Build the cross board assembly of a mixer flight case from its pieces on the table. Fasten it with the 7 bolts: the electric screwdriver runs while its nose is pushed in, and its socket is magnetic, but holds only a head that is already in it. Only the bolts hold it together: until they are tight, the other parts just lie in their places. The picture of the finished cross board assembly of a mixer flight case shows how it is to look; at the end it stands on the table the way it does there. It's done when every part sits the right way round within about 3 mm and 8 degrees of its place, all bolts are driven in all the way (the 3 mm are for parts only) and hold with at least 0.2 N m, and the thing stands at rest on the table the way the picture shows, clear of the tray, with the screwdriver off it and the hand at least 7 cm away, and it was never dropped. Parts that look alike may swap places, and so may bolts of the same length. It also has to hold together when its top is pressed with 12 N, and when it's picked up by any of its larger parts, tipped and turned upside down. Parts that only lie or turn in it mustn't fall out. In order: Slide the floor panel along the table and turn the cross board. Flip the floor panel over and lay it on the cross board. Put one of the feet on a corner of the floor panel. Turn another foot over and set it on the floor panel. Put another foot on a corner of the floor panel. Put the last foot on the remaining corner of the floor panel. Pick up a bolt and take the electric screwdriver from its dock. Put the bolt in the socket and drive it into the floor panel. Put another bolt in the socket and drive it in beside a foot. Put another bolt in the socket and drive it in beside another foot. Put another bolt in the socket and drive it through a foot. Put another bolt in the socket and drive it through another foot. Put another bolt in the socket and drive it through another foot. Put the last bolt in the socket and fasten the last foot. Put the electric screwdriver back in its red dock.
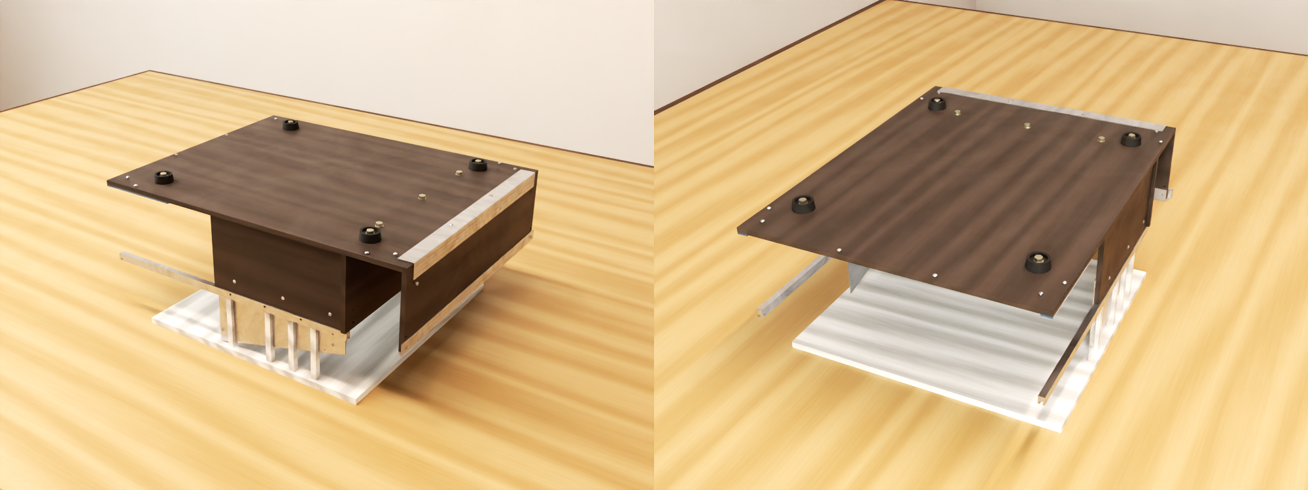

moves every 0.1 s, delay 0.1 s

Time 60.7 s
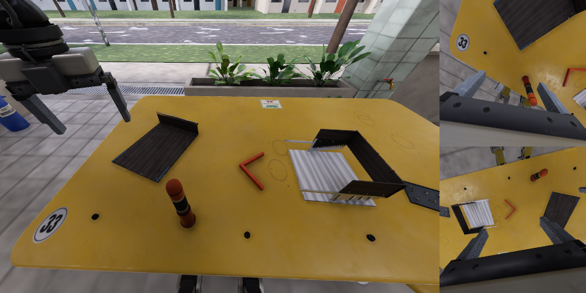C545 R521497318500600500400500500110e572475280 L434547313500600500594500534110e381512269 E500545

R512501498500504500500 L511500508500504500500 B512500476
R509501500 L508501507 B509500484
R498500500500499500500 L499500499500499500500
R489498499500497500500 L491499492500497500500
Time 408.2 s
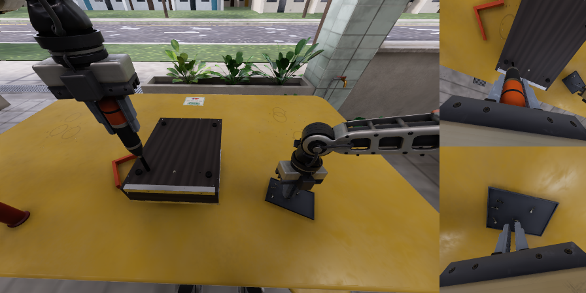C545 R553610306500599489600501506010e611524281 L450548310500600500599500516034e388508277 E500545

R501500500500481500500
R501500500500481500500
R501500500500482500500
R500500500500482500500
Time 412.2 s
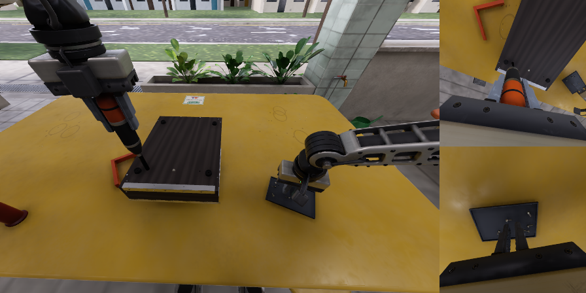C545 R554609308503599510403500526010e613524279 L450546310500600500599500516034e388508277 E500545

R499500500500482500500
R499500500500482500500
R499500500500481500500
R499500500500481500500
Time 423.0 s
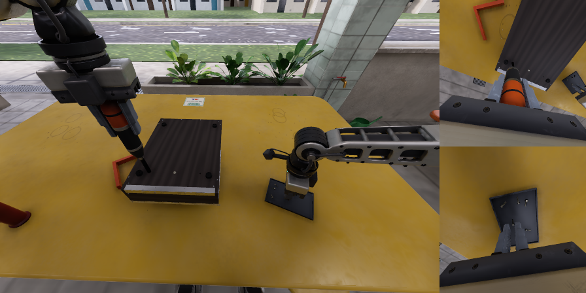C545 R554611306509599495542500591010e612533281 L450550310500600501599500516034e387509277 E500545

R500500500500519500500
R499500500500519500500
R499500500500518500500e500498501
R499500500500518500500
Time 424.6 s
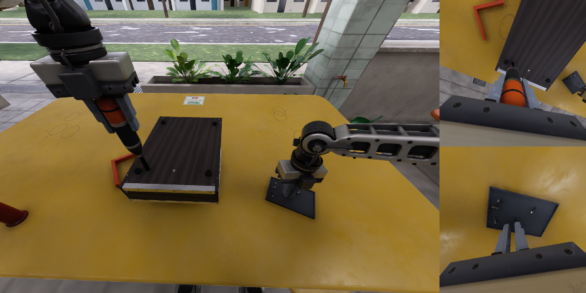C545 R553609306500599489600500500010e614534278 L450547310500600500599500516034e388508277 E500545

R499500500500518500500
R499501500500519500500
R500501500500519500500
R500500500500518500500
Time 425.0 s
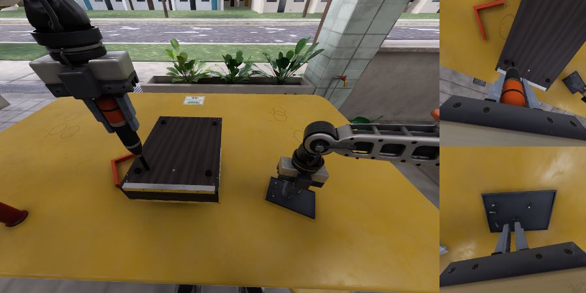C545 R553609306497599490596500473010e614533277 L450547310500600500599500516034e388508277 E500545

R500499500500518500500
R499500501500519500500
R499500501500519500500
R500500501500518500500
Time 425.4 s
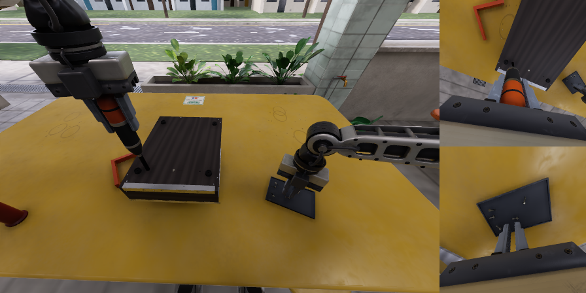C545 R553609306495599491585500447010e616534276 L450547310500600501599500516034e388508277 E500545

R500500500500518501500e502498497
R500501500500519501500 Le498498499
R499500500500519500500e502500497
R500500500500518499500
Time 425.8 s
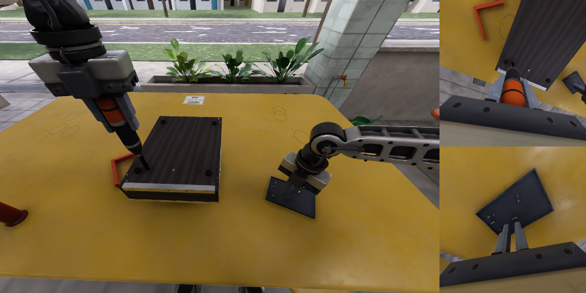C545 R553609306491599493566501425010e617534274 L450547310500600500599500516034e388508277 E500545

R500501500500518500500
R500499502500519500500
R500500501500519500500
R500500501500519500500
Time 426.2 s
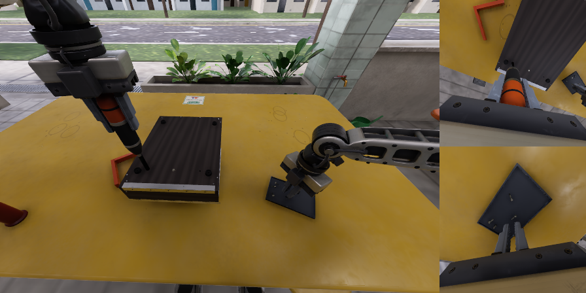C545 R553608307490599495543500410010e617534273 L450547310500600501599500516034e388507277 E500545

R499500500500518500500
R499500500500518500500
R500500500500519500500
R500501501500519500500
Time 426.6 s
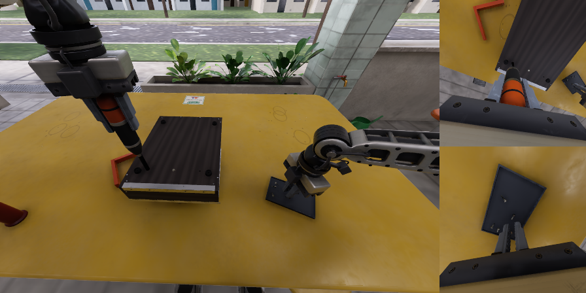C545 R553608306490599498516500401010e618534272 L450547310500600501599500516034e388508277 E500545

R500501501500517500500e500498499
R500500500500511500500
R500500500500505500500
R500501500
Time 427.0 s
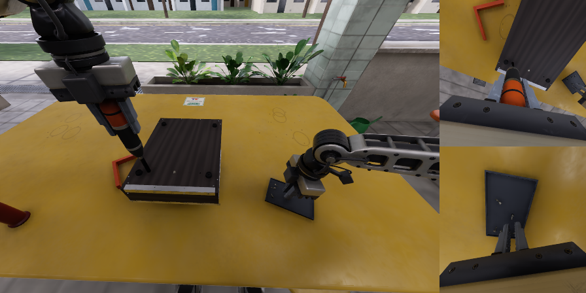C545 R553610307489599501495500400010e618536271 L450549310500600501599500516034e388508277 E500545

hold
hold
hold
hold
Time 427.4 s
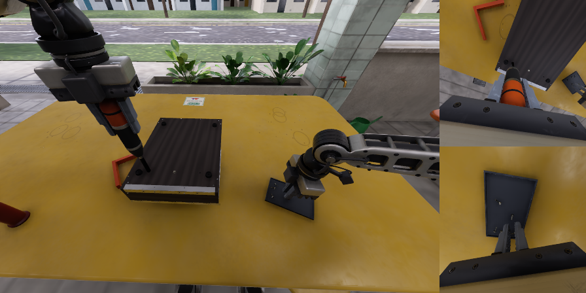C545 R553610307489599501495500400010e618536271 L450549310500600501599500516034e388508277 E500545

hold
hold
R500500500500503500500
R500500501500508500500
R500500501500509500500
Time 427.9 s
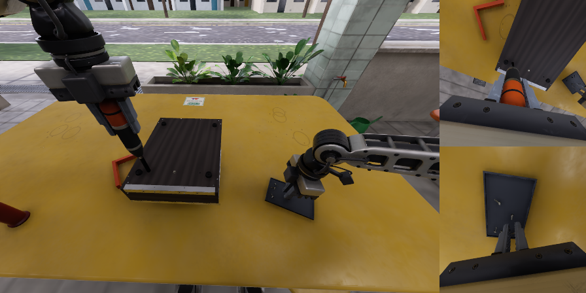C545 R553610307490599501492500400010e618536271 L450549310500600501599500516034e388508277 E500545

R500500500500508500500
R500500500500505500500
hold
hold
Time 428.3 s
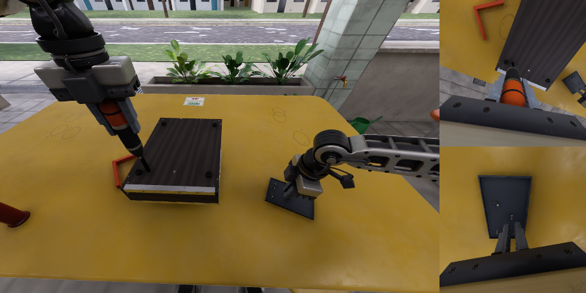C545 R553610307490599502482500402010e619536271 L450549310500600501599500516034e388508277 E500545

hold
hold
hold
hold
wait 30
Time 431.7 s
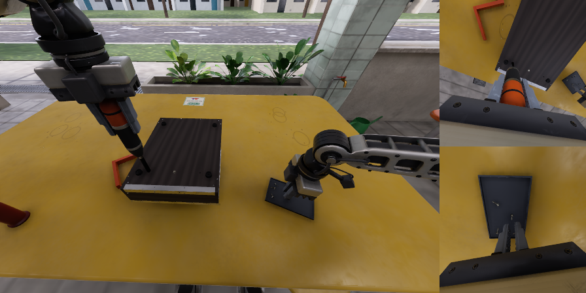C545 R553610307490599502482500402010e619536271 L450549310500600501599500516034e388508277 E500545

hold
hold
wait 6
R500501500500499500500
R500501500500496500500
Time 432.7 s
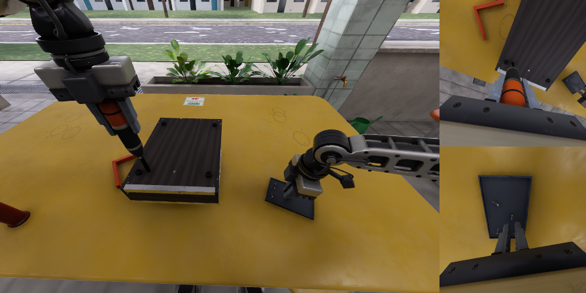C545 R553610307490599502482500402010e619536271 L450549310500600501599500516034e388508277 E500545

R500501500500492500500
R500500500500489500500
R500500500499486500500
R500500500499484500500
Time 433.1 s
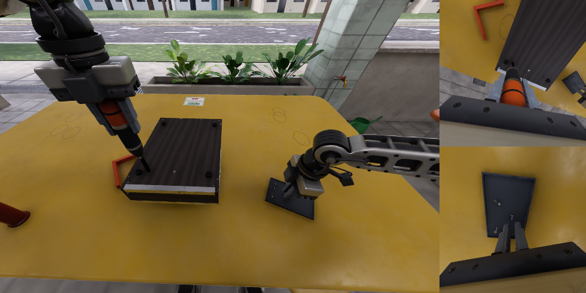C545 R553610307489599501493500400010e618537271 L450549310500600501599500516034e388508277 E500545

R500500500500482500500
R500499500500481500500
R500499500500481500500
R500500500500482500500
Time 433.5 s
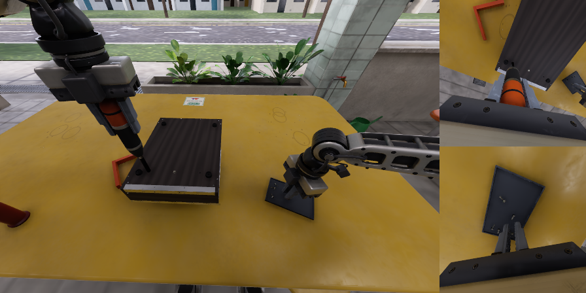C545 R553610307490599498519500402010e618536272 L450549310500600501599500516034e388508277 E500545

R500500500500482500500e499496503
R500500499500481500500
R500500499500481500500
R501501500500481500500
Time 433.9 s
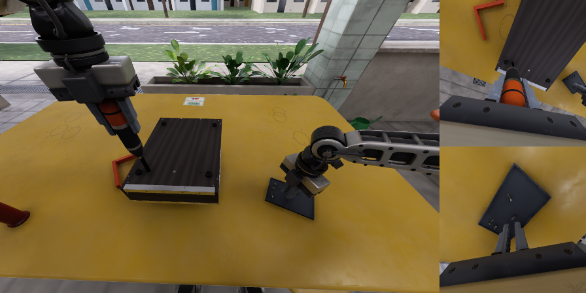C545 R553610306490599495546500411010e617535273 L450549310500600501599500516034e388508277 E500545

R501500500500481500500
R500500500500482500500
R500500500500482500500
R500500500500481500500
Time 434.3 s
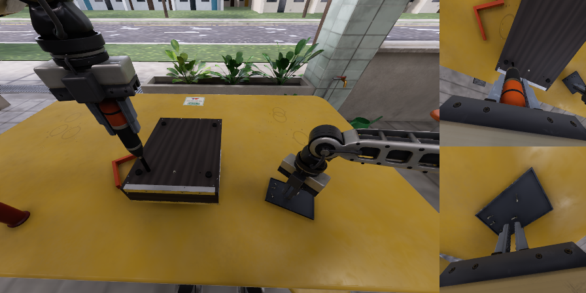C545 R553610306492599493566500425010e617535274 L450549310500600500599500516034e388508277 E500545

R500500500500481500500
R501500500500482500500
R501500500500482500500
R500500500500481500500e497496504
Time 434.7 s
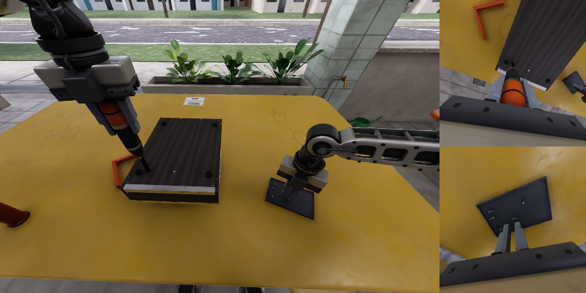C545 R553610306494599491586500449010e616535275 L450549310500600501599500516034e388508277 E500545

R500500500500481500500 Le499503500
R500501500500482500500e498498504
R500500500500482500500
R500498500500481500500
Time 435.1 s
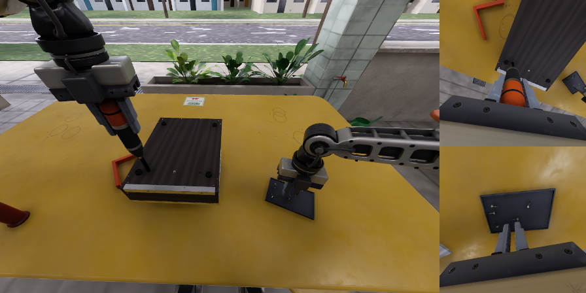C545 R553610306497599489597500475010e615534277 L450548310500600501599500517034e388508277 E500545

R500500500500481500500
R501501500500481500500
R501500500500482500500
R501500500500482500500
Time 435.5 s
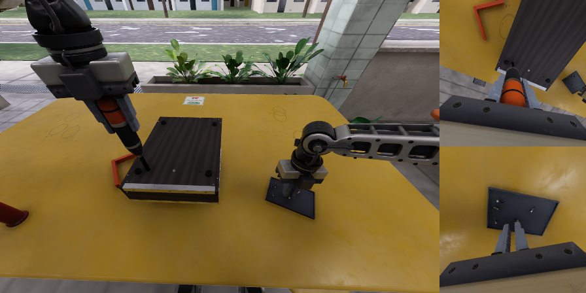C545 R553609306500599489600500504010e614533278 L450547310500600500599500516034e388508277 E500545

R500500501500481500500
R500500500500481500500
R501500500500482500500
R501500500500482500500e498496503
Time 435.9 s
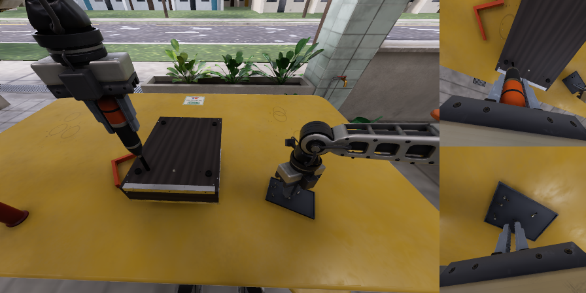C545 R553609306503599490595500531010e613533279 L450547310500600500599500516034e388508277 E500545

R501500501500481500500 Le498499499
R500500501500481500500e498498502
R500500501500482500500
R501502500500482500500
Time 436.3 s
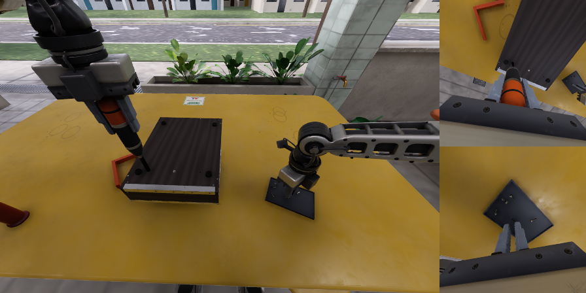C545 R554610306506599491582500557010e612533280 L450549310500600501599500516034e388508277 E500545

R500500501500481500500
R500499500500481500500
R500500501500481500500
R500500501500482500500
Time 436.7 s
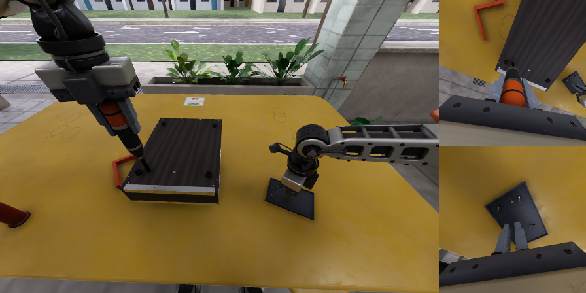C545 R554610306508599493563500577010e612533281 L450549310500600501599500516034e388509277 E500545

R500500501500482500500
R500500501500481500500
R500501501500481500500
R500501501500482500500
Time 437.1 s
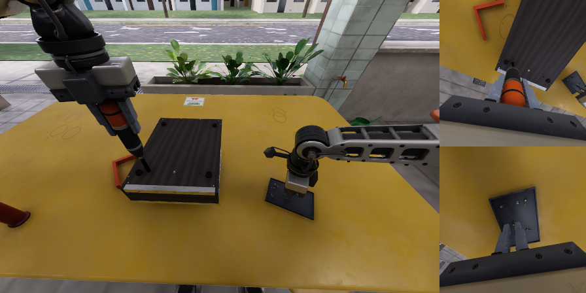C545 R554610307509599496539500592010e612533281 L450549310500600501599500516034e388509277 E500545

R501500501500482500500e499496501
R501500501500481500500
R500500501500481500500
R500500500500482500500
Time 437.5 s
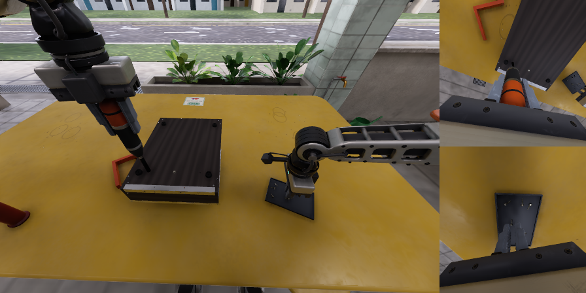C545 R554610307510599499512500599010e612532281 L450549310500600501599500516034e388508277 E500545

R500500500500482500500
R500500501500481500500
R500500501500481500500
R500500501500482500500
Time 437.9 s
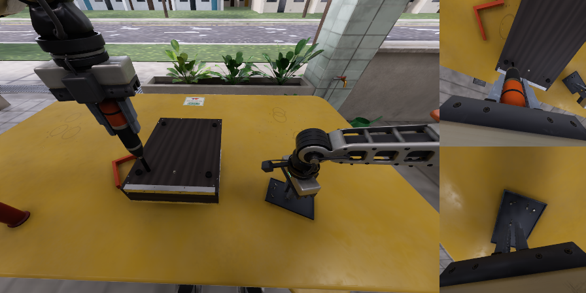C545 R554610307510599501484500599010e612531281 L450549310500600501599500516034e388508277 E500545

R500500501500482500500
R499500501500481500500
R499500501500481500500e500496500
R500501501500482500500
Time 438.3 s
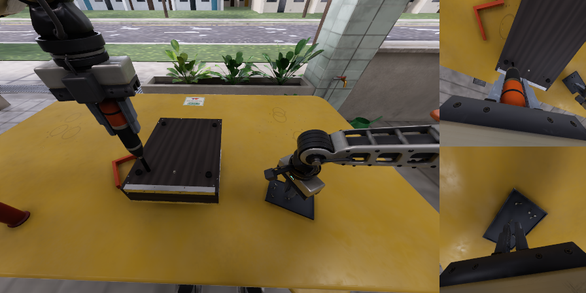C545 R554610307509599504457500590010e612531280 L450549310500600501599500516034e388508277 E500545

R500501500500482500500
R500500500500481500500
R500499501500481500500
R500500501500482500500
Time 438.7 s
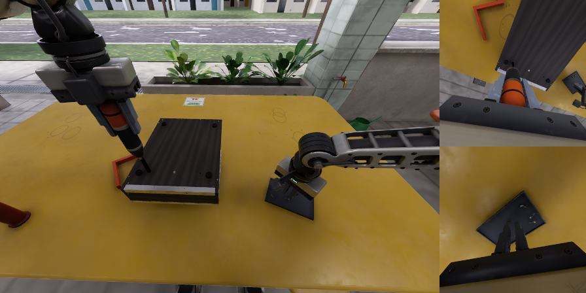C545 R554611307508599507434500575010e613531279 L450549310500600501599500516034e388509277 E500545

R500501500500482500500
R499500500500481500500
R499500500500481500500
R499500500500481500500
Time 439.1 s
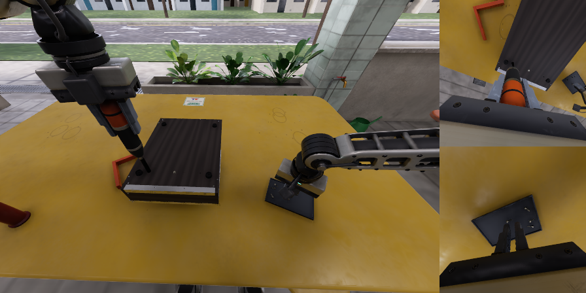C545 R554611307505599509415500553010e614530278 L450549310500600501599500516034e388509277 E500545

R500500501500482500500
R500500501500482500500e501495499
R500500501500482500500 Le500504499
R499500500500481500500e501497498
